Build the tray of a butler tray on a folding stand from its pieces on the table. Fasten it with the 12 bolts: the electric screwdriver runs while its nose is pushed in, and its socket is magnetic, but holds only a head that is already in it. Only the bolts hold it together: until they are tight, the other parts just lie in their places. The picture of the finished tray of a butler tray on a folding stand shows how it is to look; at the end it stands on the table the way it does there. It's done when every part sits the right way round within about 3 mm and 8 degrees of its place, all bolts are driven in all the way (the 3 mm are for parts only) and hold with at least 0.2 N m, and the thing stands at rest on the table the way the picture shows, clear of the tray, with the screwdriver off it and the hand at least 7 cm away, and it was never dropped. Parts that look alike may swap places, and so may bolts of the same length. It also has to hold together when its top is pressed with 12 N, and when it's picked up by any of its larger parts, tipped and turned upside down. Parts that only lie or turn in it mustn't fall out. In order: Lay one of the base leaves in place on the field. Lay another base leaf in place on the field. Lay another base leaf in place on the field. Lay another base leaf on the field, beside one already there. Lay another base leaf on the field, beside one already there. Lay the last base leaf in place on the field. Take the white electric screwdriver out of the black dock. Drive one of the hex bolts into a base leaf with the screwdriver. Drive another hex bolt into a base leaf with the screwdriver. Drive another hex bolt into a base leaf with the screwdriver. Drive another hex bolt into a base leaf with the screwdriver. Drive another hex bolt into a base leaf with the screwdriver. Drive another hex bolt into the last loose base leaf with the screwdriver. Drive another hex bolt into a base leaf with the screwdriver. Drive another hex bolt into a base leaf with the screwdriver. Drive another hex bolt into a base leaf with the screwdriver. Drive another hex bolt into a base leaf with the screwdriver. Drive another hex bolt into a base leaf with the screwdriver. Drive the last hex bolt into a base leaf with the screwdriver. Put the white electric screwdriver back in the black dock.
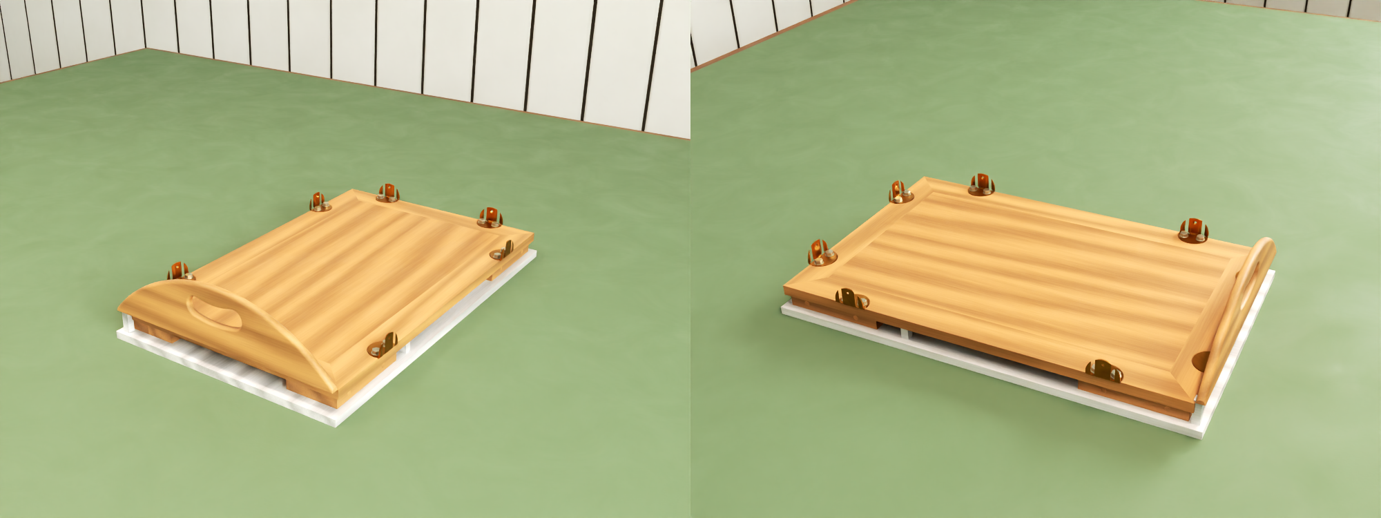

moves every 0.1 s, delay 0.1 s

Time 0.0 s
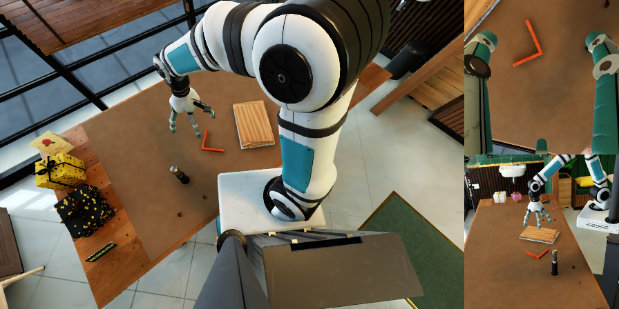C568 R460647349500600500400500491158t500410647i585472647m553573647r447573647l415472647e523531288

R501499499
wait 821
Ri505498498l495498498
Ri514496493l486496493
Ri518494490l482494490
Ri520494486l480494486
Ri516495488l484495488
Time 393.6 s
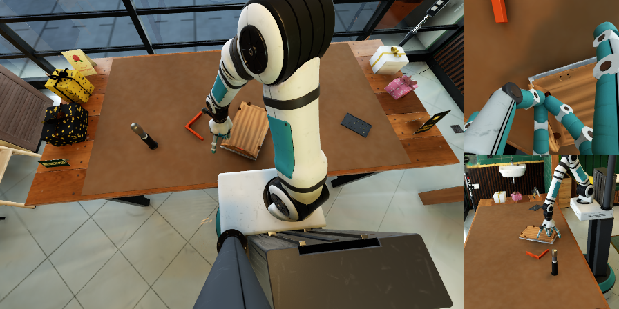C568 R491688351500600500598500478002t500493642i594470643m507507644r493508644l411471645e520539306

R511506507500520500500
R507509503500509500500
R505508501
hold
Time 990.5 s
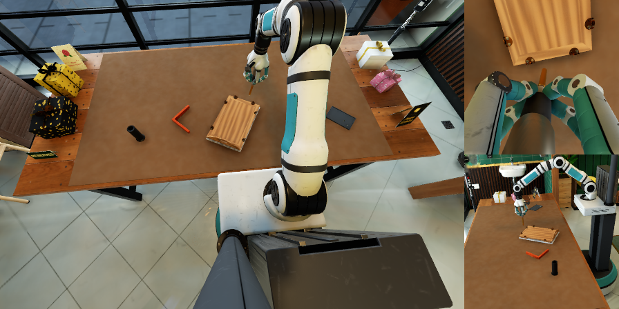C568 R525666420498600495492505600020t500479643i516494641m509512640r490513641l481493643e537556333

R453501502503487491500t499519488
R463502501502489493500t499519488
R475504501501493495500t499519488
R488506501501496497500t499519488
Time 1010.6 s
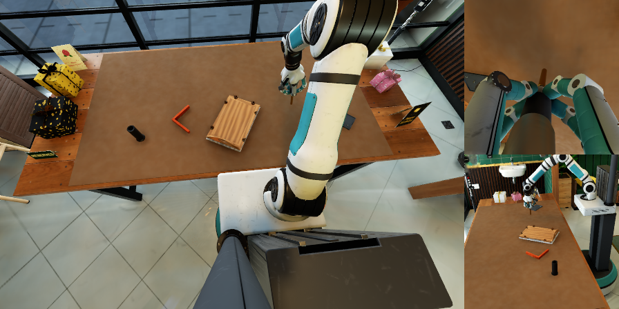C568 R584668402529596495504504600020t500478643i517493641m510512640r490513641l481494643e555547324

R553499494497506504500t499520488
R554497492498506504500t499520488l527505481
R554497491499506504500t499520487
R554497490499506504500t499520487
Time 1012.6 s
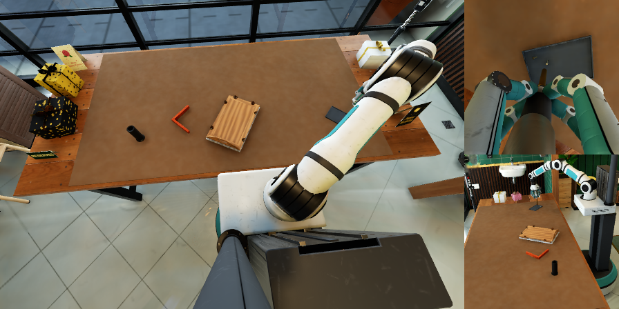C568 R665676387503599490525509596020t500478643i517493641m510512640r490513641l481493643e598574324

Rt499520488
Rt499520488
Rt499520488
Rt499520488
Rt499520488
Rt499520488
Rt499520488
Rt499520488
Rt499520488
Rt499520488
Rt499520488i478505484m489485488
Rt499520488
Rt499520488
Rt499520488
Rt499520488
Rt499520488
Rt499520488
Rt499520488
Rt499520488
Rt499520488
Rt499520488
Rt499520488l527504481
Rt499520488
Rt499520488
Rt499520488
Rt499520488
Rt499520488
Rt499520488
Rt499520488
Rt499520488
Rt499520488
Rt499520488l527505481
Rt499520488
Rt499520488
Rt499520487
Rt499520487
R495500497501500500500t499520488
R491503495t499520488
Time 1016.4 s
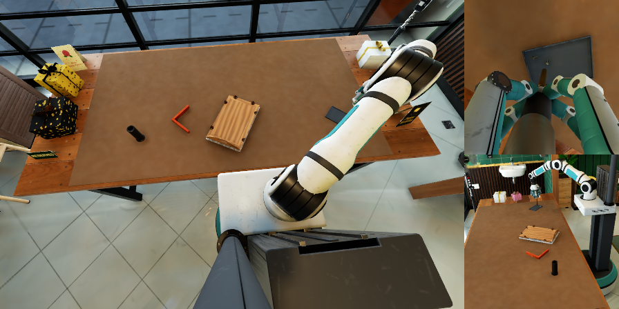C568 R664677386503600491525508596020t500478643i517493641m509512640r490513641l482493643e598573324

R492504495t499520488
R494505497t499520488
R497504499t499520487
R499503499t499520487
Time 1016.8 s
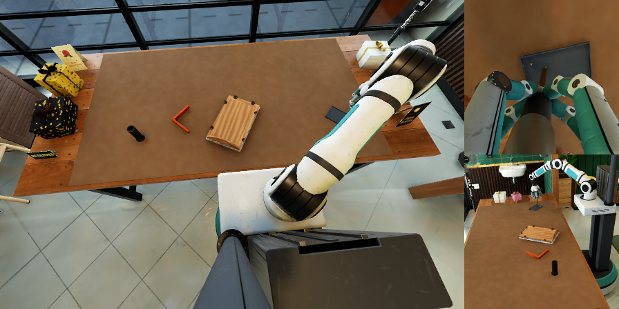C568 R662680385503600491525508596020t500478643i517493641m509512640r490513641l482493643e597572324

R500501499t499520487
R499501499t499520488
Rt499520488
R499498499500502499500t499520487
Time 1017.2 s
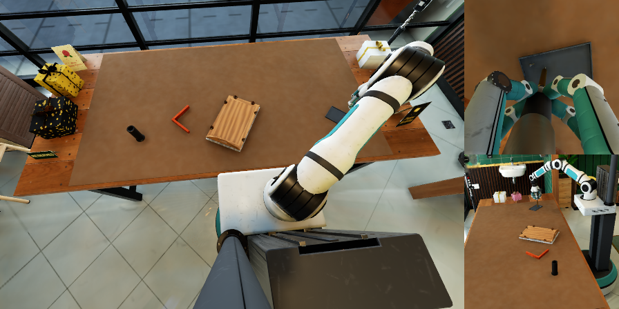C568 R662681385503600491525508596020t500478643i517493641m509512640r490513641l481493643e598573324

R498498503500513499500t499520487
R497498508500524500500t499520487
R496498510500528500500t499520487
R496498509500529500500t499520488
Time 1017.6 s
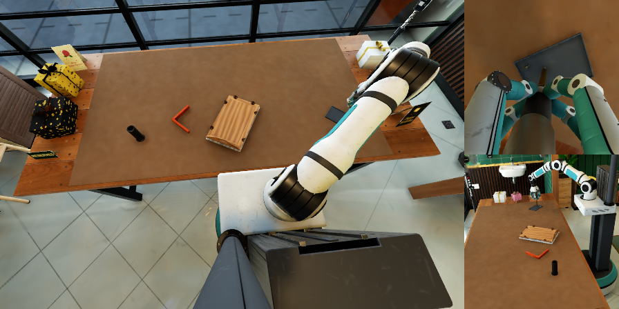C568 R661681388501599490553508585020t500478643i517493641m509512640r490513641l482493643e598576326

R495498509500529500500t499520487
R495498509501529500500t499520487
R495498508501529500500t499520487m490484487
R495498508500529500500t499520488
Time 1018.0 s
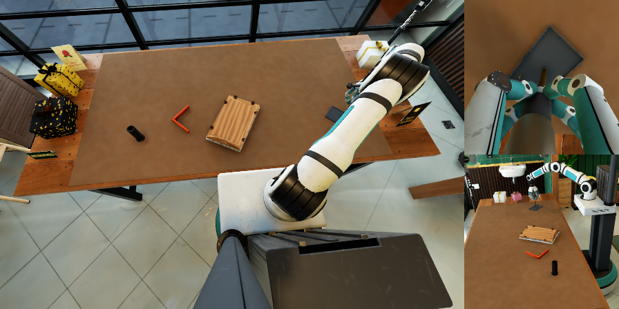C568 R660681393497600491584508554020t500478643i517493641m509512640r490513641l482493643e599580327

R495499509500529500500t499520488
R495498509500529500500t499520488
R495498509500529500500t499520488
R495499508500529500500t499520488
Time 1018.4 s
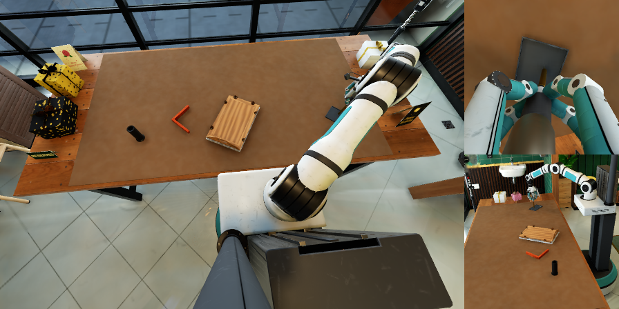C568 R658681397493599492599508512020t500478643i517493641m510512640r490513641l482493643e599584329

R495499508501529500500t499520488
R495499508501529499500t499520488
R494499508500529499500t499520488
R494499509500529500500t499520488
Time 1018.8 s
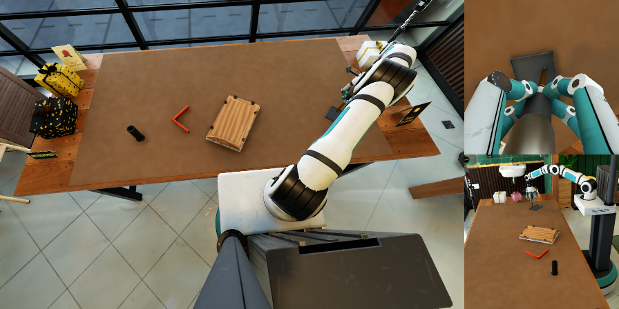C568 R656681401491600496595507468020t500478643i516493641m510512640r490513641l482493643e598585330

R494499510501529500500t499520488i478506485
R495499509501527500500t499520488
R496499508500517500500t499520488
R497499506t499520488
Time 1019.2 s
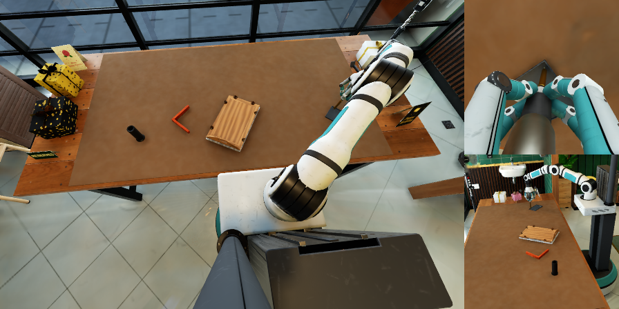C568 R654681406490600499577507436020t500478643i517494641m510512640r490513641l482493643e598587331

R498499504t499520488
R499499503t499520488
Rt499520488
Rt499520488i478505485
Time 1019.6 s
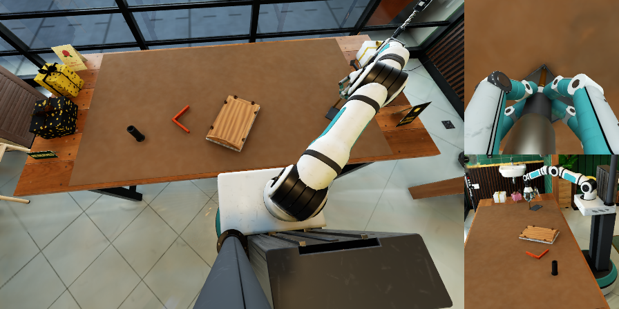C568 R654681407490600499577507436020t500478643i516494641m509512640r489513641l481493643e598589332

R499497499501500500500t499520488
R499495498t499520488
R500492498t499520487l527505480
R501490497502500501500t499520487
